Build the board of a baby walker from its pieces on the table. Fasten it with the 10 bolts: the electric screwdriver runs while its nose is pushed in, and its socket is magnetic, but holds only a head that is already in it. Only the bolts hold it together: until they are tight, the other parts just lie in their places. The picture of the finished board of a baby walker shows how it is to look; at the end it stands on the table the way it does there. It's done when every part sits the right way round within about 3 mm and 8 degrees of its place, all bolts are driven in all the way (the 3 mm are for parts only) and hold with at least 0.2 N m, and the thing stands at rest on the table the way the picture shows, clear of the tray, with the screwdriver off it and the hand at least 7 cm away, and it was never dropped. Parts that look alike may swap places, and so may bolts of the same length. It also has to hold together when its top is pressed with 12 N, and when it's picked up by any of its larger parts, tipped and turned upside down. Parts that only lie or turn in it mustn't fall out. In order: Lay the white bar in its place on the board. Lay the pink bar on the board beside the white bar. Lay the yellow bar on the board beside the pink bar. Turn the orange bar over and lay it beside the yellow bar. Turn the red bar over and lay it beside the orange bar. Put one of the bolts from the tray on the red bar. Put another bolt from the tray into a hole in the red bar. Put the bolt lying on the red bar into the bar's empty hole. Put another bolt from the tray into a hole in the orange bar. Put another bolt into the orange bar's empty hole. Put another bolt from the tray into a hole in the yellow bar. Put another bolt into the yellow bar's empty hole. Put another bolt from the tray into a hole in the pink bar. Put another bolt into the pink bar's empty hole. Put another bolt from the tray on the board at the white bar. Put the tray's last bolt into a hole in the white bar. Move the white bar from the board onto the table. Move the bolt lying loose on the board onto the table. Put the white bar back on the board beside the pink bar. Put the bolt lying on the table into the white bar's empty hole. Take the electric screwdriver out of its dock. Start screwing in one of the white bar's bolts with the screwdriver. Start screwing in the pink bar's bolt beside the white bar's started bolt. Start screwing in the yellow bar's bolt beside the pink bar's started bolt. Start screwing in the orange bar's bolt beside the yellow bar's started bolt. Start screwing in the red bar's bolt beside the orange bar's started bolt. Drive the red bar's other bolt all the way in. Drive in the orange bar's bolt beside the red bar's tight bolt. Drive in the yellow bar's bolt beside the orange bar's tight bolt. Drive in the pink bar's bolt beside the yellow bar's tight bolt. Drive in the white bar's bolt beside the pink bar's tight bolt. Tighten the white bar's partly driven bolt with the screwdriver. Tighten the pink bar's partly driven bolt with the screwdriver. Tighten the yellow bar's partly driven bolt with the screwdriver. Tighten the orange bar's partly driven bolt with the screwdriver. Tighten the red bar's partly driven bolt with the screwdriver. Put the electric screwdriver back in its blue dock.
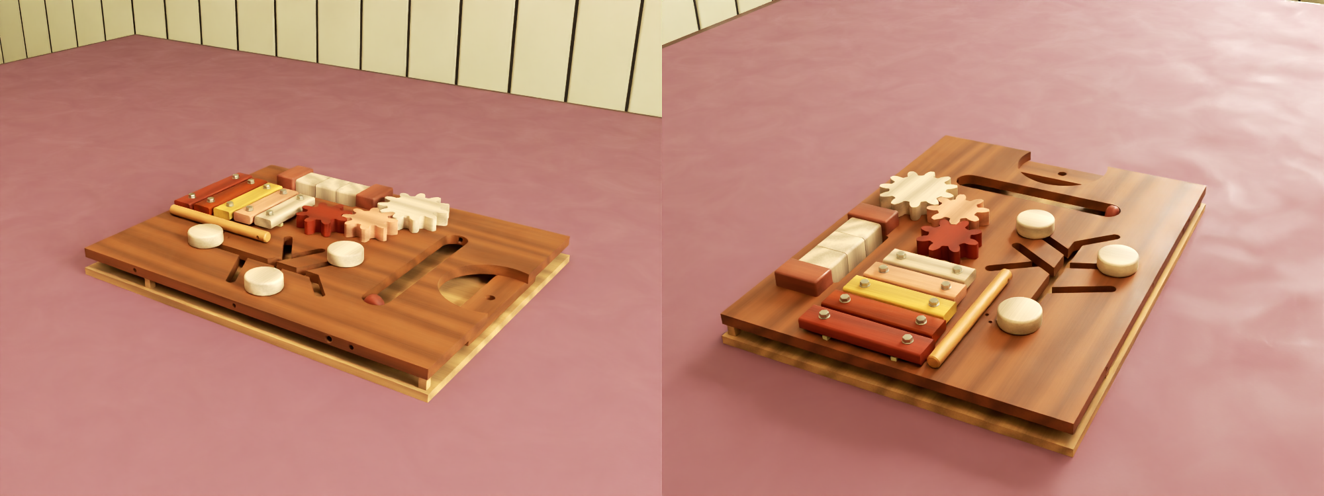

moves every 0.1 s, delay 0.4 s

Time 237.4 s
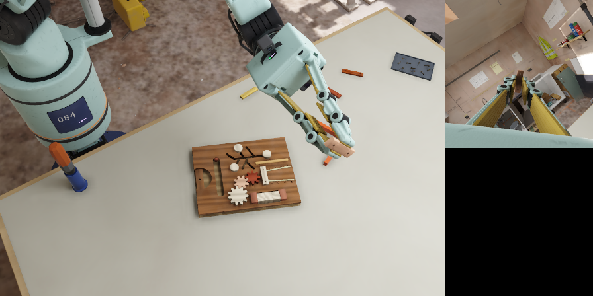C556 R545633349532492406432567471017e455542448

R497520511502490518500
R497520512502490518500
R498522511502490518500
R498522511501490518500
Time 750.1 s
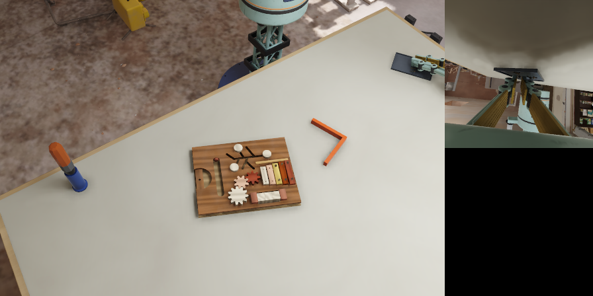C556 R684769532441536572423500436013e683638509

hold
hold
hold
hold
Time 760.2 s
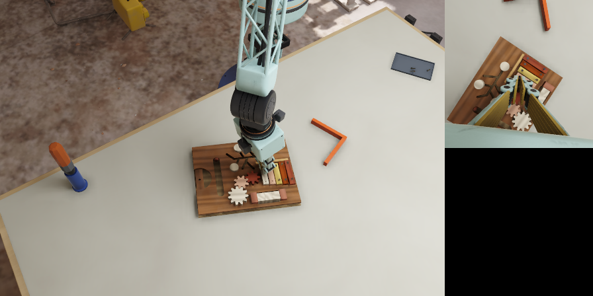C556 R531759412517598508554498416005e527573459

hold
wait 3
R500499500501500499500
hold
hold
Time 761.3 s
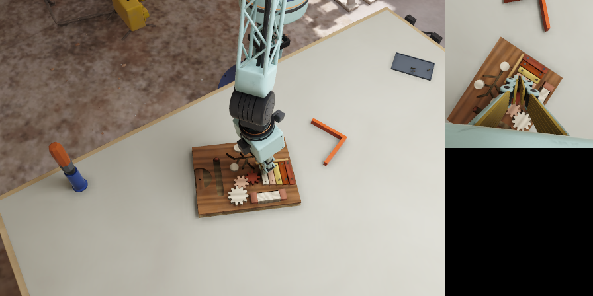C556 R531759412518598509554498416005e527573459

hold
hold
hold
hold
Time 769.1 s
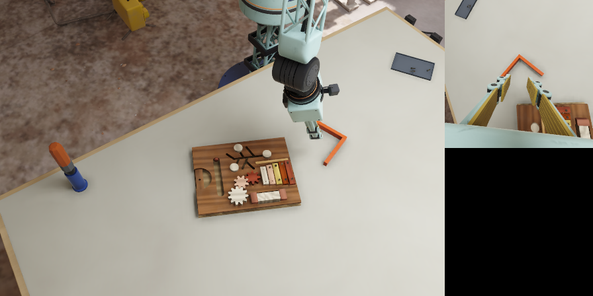C556 R572745440534592521490525404050e545557464

R529501521512516499500
R530502521512516499500
R530502521513516499500
R530502520513516499500
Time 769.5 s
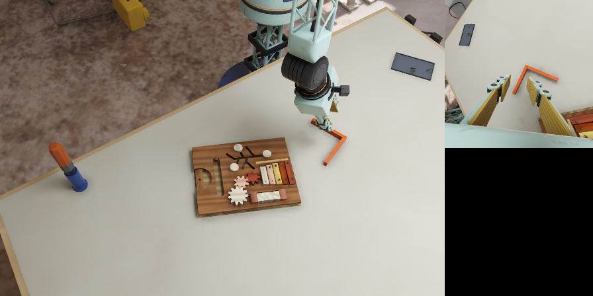C556 R584745449541588525467540414050e550559464

R530501520513516499500
R530500521514515500500
R530500522514515500500
R531500521514515500500
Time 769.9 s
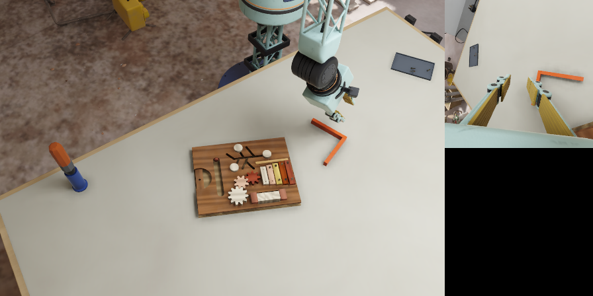C556 R596746458547583529449552432050e555561462

R530500522514515500500
R530500522514514500500
R529500522515514500500
R529500522515514501500
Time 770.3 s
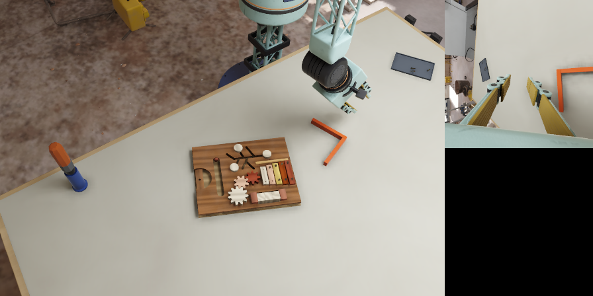C556 R607746465552579533437561452050e562564461

R530501522515513501500
R531502521515513501500
R530502520516513501500
R529501520516513501500
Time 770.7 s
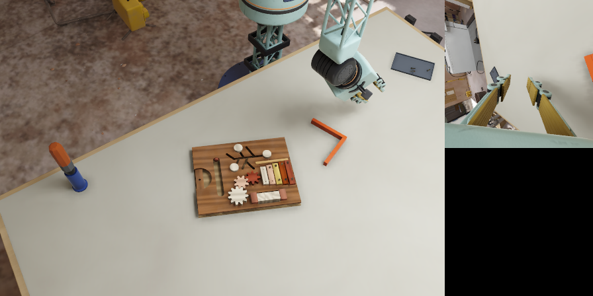C556 R621746475558572537428567483050e569567460

R529501521516512501500
R529501520516512502500
R530501520516512502500
R530502520517511502500
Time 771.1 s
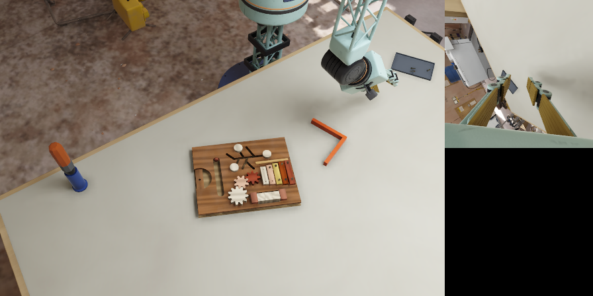C556 R634747484563566541425565511050e578572459

R529502520517511502500
R529501520517511502500
R529500521517511502500
R529502522517510502500
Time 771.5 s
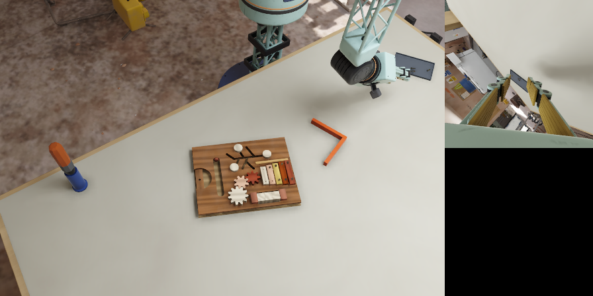C556 R646747492567559544426556538050e587578459

R530503522517510503500
R530504522518510503500
R530506521518509503500
R534509522518509503500
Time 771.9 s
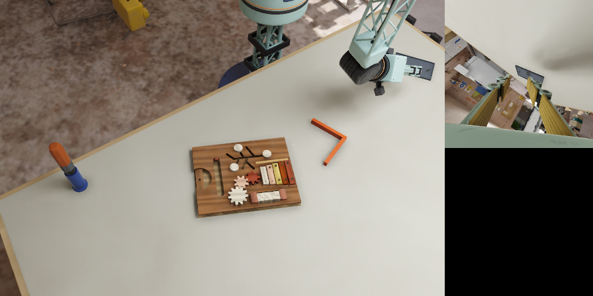C556 R658748501572552547431541560050e597585459

R538512526517508503500
R539518528514507502500
R535523526511505501500
R525527518507504500500
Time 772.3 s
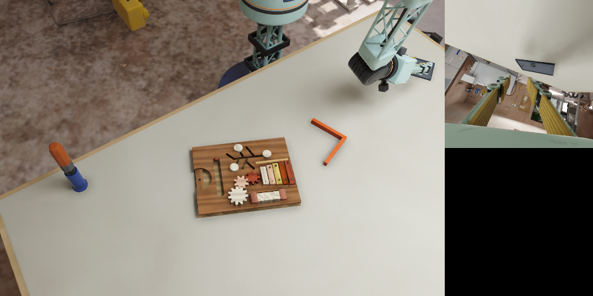C556 R670750510575544549438519576050e608593460

R516528510504503500500
R506524504
R502518501
R500510500
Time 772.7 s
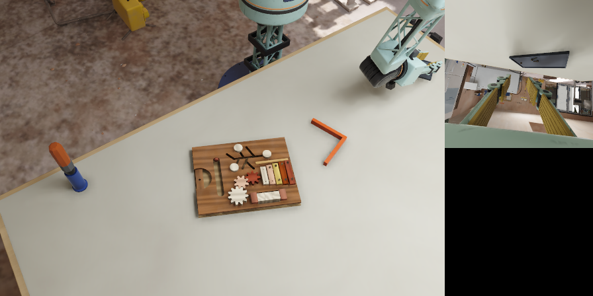C556 R684756520577538551444503583050e625606464

hold
hold
hold
hold
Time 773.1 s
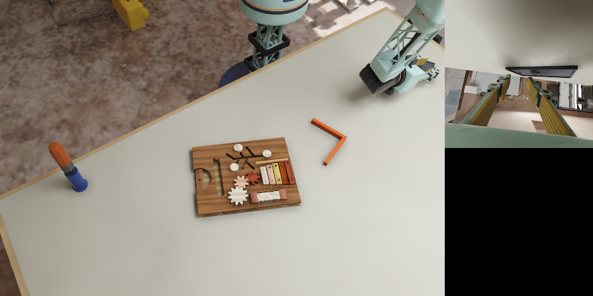C556 R688766523578536551445499584050e630618465

hold
hold
hold
hold
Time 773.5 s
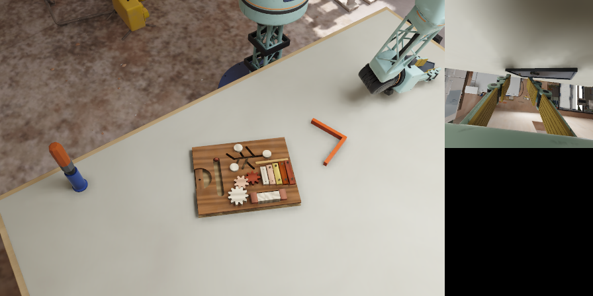C556 R688767523578537550446500584050e630619465

hold
hold
hold
R500500500500500500461
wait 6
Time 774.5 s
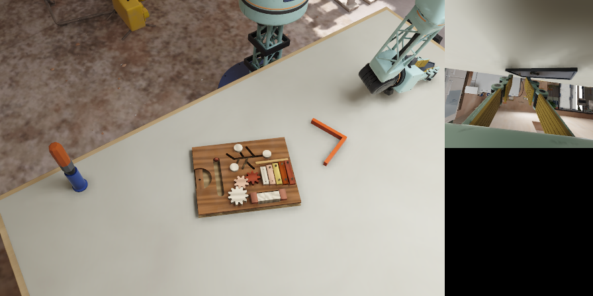C556 R688767523578537550446500584030e630618465

R501501500
R502502500
hold
R501501500
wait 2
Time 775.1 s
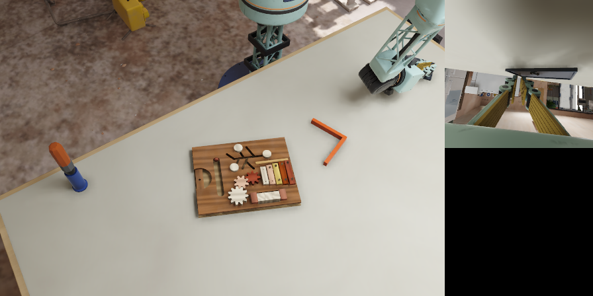C556 R688767523578537550446500584011e630618465

hold
hold
hold
hold
hold
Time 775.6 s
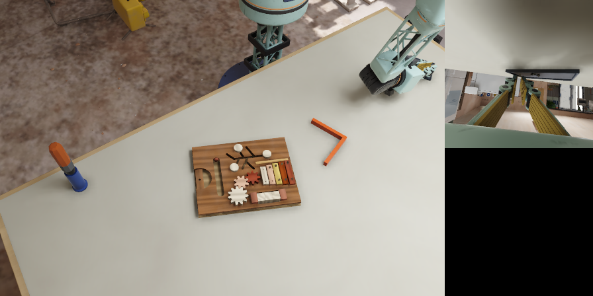C556 R689768523578537550446500584011e631619465

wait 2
R500501499500501500496
hold
R500500500500500500500
R500500500
hold
R498502501
R497502502
R496502502
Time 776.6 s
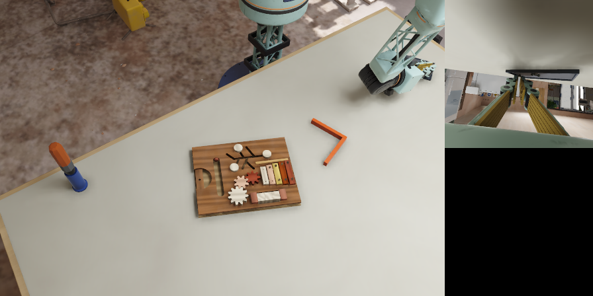C556 R689768522579536550446500584005e631619465

R496502502
hold
R498502502
hold
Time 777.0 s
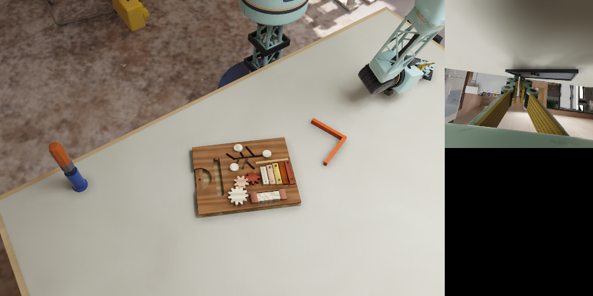C556 R688767523579536550446500584003e630619465

R499502501500500501507
hold
hold
hold
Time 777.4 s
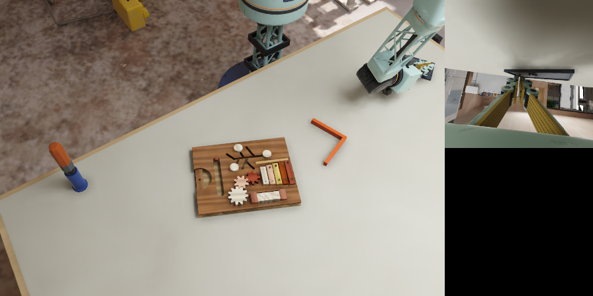C556 R687767523579536550446500584003e629620464

R500499500
R500498500
R500496500
R500496500
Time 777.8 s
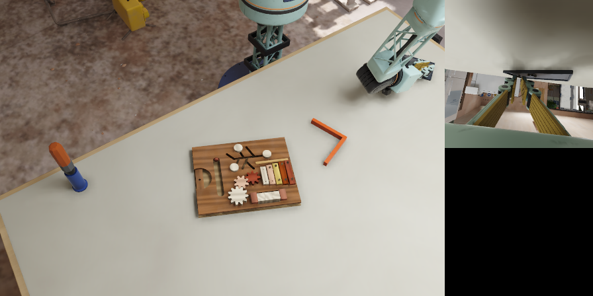C556 R687768523579537550446500584013e629620464

R500496500500500500537
hold
hold
hold
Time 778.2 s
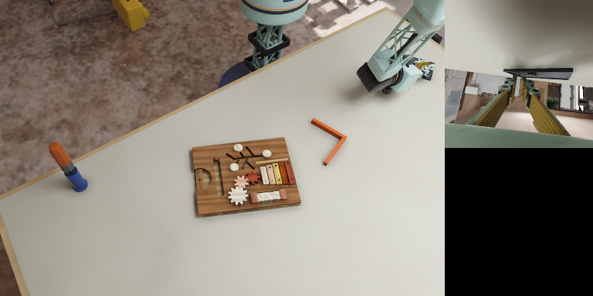C556 R687767523578537550446500584013e629619464

hold
hold
hold
hold
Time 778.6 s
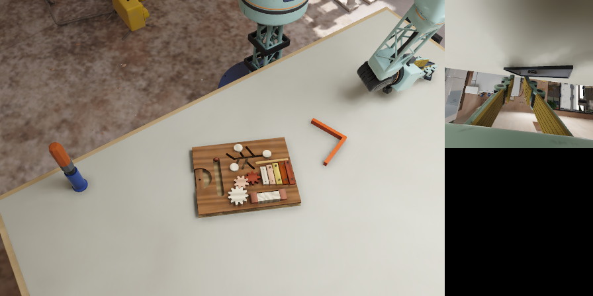C556 R687766523578537550447500584035e630618465

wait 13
R500500500500500500461
hold
hold
hold
hold
hold
